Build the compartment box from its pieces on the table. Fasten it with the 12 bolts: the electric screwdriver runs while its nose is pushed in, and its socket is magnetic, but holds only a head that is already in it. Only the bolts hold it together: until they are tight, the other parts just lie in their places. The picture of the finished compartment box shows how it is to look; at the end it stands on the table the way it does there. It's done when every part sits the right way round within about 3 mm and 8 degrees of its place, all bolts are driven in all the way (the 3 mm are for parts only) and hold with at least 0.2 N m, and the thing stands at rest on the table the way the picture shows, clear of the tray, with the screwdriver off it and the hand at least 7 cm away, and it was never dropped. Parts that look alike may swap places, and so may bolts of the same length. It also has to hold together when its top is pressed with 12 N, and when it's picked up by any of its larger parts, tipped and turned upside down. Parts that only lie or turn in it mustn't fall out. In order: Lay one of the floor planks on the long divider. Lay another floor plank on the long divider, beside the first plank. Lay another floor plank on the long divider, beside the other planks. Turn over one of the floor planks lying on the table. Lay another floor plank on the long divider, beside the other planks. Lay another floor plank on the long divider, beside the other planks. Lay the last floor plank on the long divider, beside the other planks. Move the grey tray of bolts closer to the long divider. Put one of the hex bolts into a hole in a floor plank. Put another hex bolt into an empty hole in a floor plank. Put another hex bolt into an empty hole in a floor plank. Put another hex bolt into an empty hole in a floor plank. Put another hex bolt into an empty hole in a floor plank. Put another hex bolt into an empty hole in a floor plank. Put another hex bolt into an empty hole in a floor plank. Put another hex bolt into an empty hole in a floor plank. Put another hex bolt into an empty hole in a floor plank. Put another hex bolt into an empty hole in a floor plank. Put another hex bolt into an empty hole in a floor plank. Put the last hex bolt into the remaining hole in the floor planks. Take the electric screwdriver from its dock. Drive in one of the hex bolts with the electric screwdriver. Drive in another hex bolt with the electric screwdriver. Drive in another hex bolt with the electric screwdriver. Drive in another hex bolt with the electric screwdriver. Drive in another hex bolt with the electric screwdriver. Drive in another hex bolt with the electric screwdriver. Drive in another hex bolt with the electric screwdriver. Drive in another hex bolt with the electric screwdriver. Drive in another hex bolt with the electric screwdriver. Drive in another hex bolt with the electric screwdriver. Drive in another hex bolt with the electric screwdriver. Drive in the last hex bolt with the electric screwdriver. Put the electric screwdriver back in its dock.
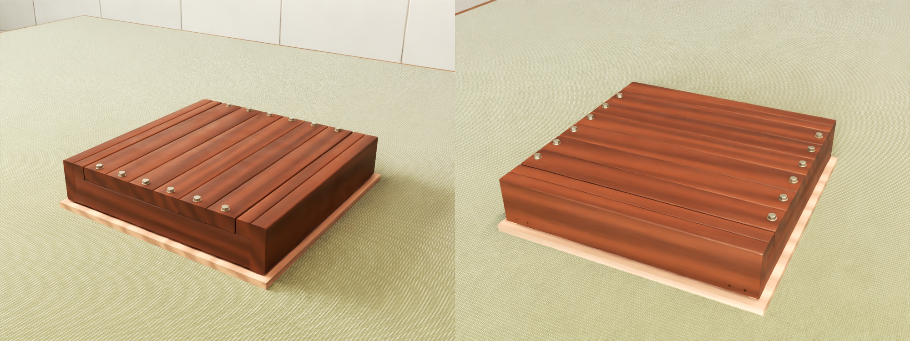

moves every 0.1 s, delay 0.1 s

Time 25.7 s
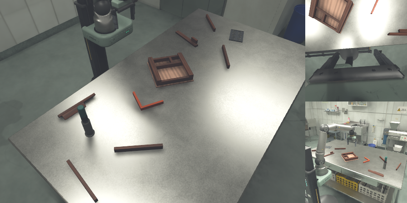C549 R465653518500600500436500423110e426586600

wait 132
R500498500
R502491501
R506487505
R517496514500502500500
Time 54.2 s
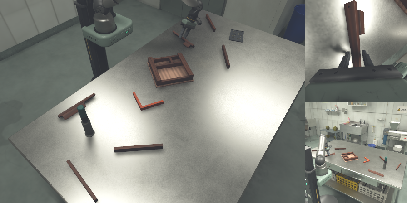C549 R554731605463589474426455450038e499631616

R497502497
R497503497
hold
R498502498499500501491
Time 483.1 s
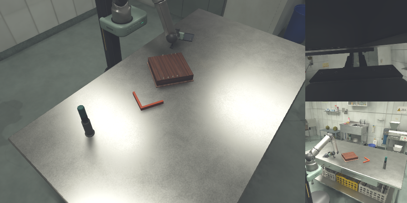C549 R552731623532540586406500535014e495627591

hold
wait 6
R500502500500500500493
hold
hold
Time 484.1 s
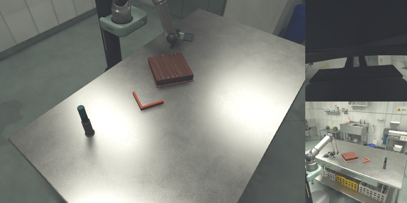C549 R552731623532539586406500535009e495628591

hold
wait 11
R500498497498500501500
R500489492496500501500
R499482481492500501500
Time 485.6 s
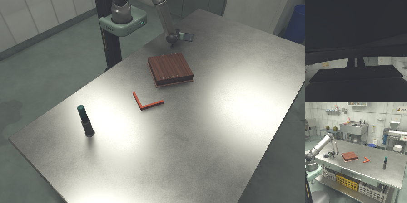C549 R552731623532539586406499535007e495628591

R497481465487499502500
R497482452483499503500
R497482448482499503500
R498483448482498504500
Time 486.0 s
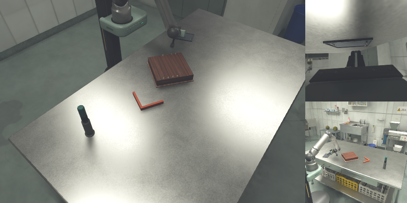C549 R551723608530555578406503534007e491618597

R498483448482498504500
R497484448481498504500
R496486447481498504500
R497489446481498504500
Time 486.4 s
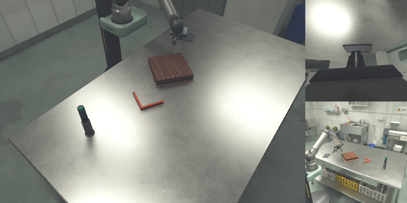C549 R550715585524576560405507530007e489613601

R497493444481497504500
R497496443482497504500
R497499442482498504500
R496501442481498505500
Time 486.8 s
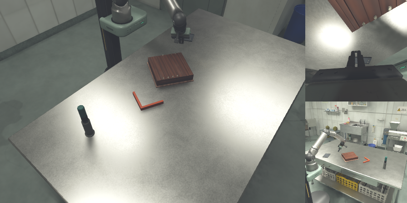C549 R548711560517591537403508524007e490614601

R496502443481497505500
R497502443482497505500
R497502443482497505500
R497502442482497505500
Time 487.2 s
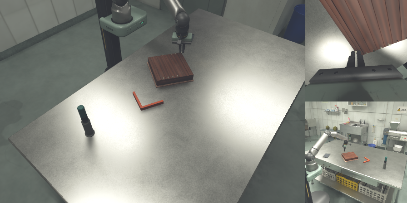C549 R546711535509599511402507518007e495620598

R497501442482497506500
R497501443482497506500
R497501445482497506500
R497505455486498505500
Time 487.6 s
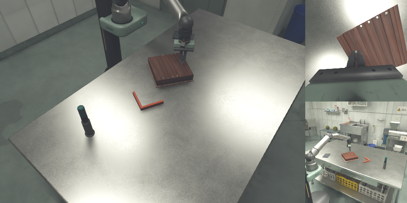C549 R545711509500599485401502512007e499630593

R499513474492499503500
R500515489496499501500
R500509496
hold
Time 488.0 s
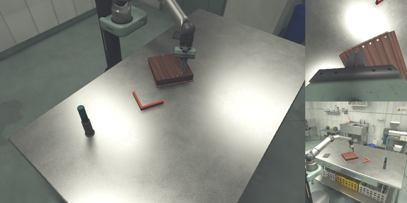C549 R544715496496596471400499510007e502639589

hold
hold
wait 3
R500501500
R500503500
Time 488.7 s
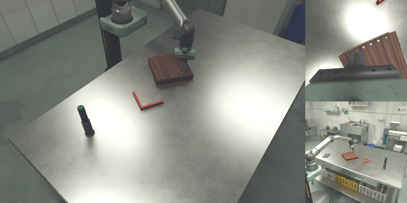C549 R544715496496596471400499510007e502639589

R500505500
R501505501
R500504501
R500503500
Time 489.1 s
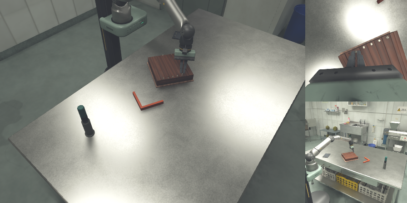C549 R544717496496596471400499510007e502639589

hold
R500501500
hold
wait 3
R500504500
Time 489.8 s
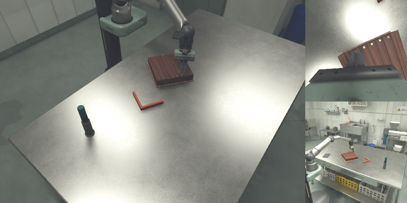C549 R544718496496596471400499510007e502639589

R500508500
R500508500
R500504500
R500502500
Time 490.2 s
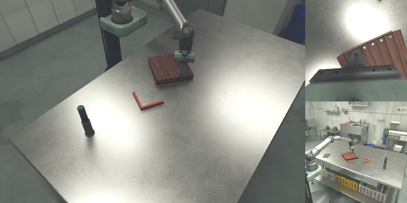C549 R544720496496596471400499510007e503640589

R500501500500500500505
hold
hold
hold
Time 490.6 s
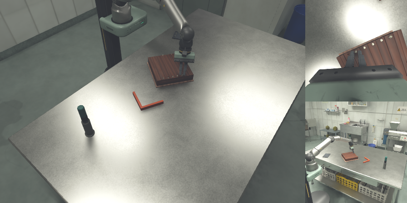C549 R544721496496596471400499510012e503641589

hold
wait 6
R500500500
R500494503501501499500
R500485507502501499500
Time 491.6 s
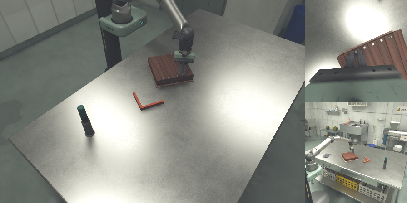C549 R544721496496596471400499510012e503641589

R499482521506501498500
R498487539512501496500
R497489550516502496500
R497490553517503496500
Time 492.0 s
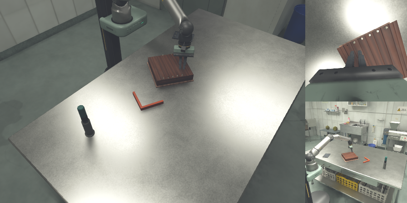C549 R544715506499598480401502511012e500632592

R498492555518503495500
R498493556518502495500
R498495555518502496500
R497496555518503496500
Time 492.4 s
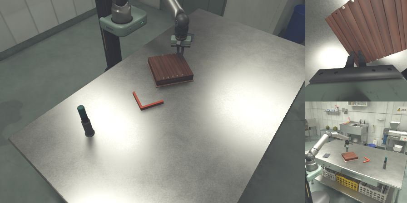C549 R543711530506600506401505516012e494620598

R497498555518503496500e490485510
R497499555518502496500
R498502554518502496500
R497505553519502497500
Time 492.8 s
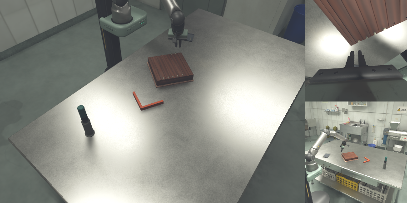C549 R542710554513594531403506522012e489612602

R498509553519502497500
R499513552519502497500
R498517550519502497500
R498521548519502497500
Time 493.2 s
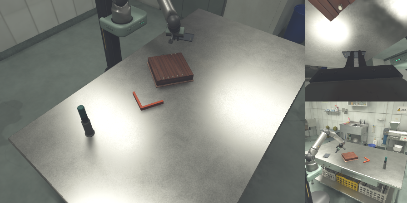C549 R541714580519580557404504527012e487611601

R498522546518502497500
R498522542517502497500
R498520535514501498500
R498515525510501499500
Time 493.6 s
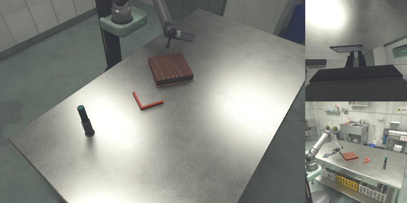C549 R540723598524563574405501530012e488616597

R499508514506500499500
R500502505
hold
hold
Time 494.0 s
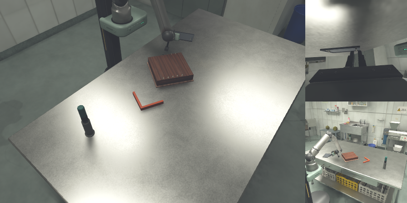C549 R540727605525555580405500530012e489620594

hold
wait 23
R501501503502498500500
R503502509505494500500
R505502515507490499500
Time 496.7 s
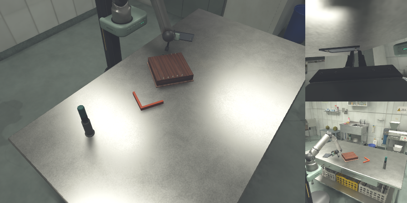C549 R540727606523553582404499528012e489620593

R507502520509488498500
R507503519510489498500
R505505513507492498500
R502506506503496499500
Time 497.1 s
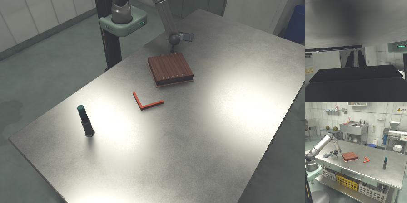C549 R543729614510541590401499512012e495628591

R502504502
R504503499
R504502499
R503502499
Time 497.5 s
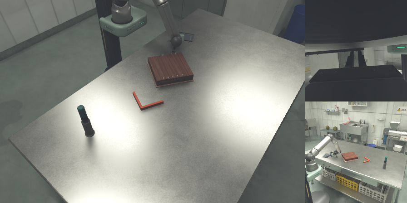C549 R544730614508540591400499510012e498632590

R501503500
R500504500
hold
R500502499500500500500
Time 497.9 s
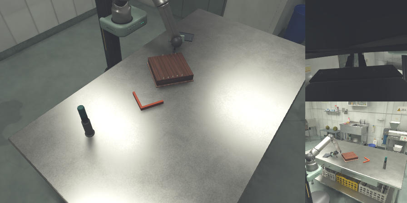C549 R544731614509540591400499510012e498633590

hold
hold
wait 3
R499502500500500500495
hold
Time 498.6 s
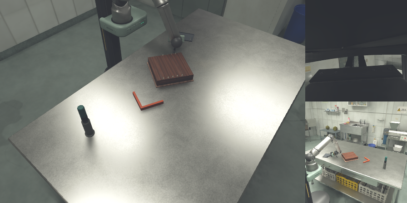C549 R544731614509539592400499509011e498633589

hold
hold
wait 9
R500498498498500501500
R500490494497500501500
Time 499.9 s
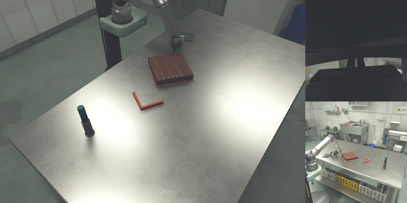C549 R544731614509539592400499510007e498633590

R500482484493500500500
R501482469487500500500
R503483458483501501500
R503483453482501501500
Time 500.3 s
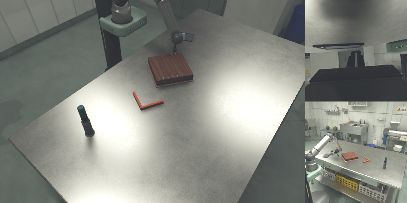C549 R545725607509549587400500510007e495627593

R503483452481500501500
R503483453481501501500
R503484453481501501500
R503486450481501501500
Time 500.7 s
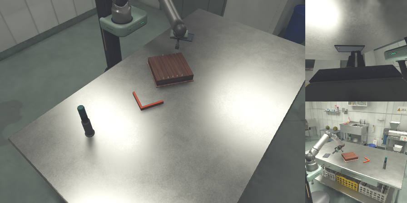C549 R546717583509574567401502511007e492618598

R504489448481501501500
R504492448481501501500
R504496448481500501500
R503499448481500501500
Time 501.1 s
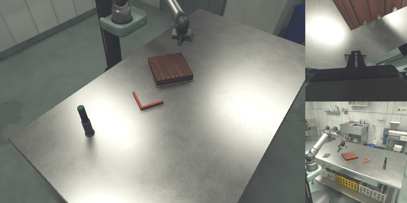C549 R547712563508588546401503512007e493618599

R503500446481501501500
R502501446481501501500
R503502446481501501500
R503501446481501501500
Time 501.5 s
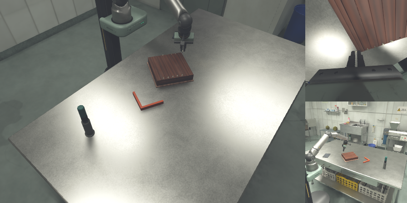C549 R549711536507599516401505511007e496624596

R503501445480501500500
R503501445480501500500
R503501447481500501500
R503502450482500501500
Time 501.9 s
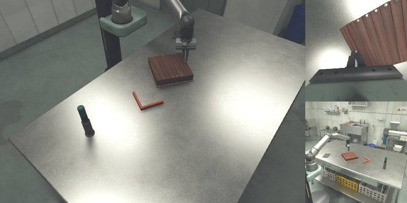C549 R550711515506599490401507511007e499629594

R502505460486501500500
R502512478492501500500
R501514491496500500500
R501508498
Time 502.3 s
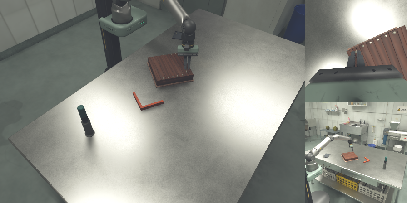C549 R551713498505596471401508510007e502637590

hold
hold
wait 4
R500501500
R500503499
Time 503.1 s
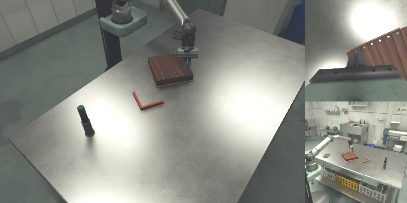C549 R551715498505595469401509510007e502637590

R501504499
R501504499
R500504500
hold
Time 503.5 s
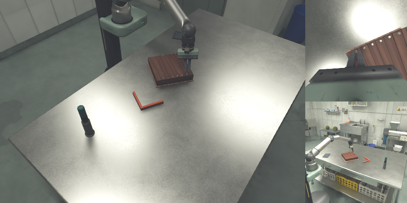C549 R551717497505595469401509510007e502638590

R500501500
hold
hold
hold
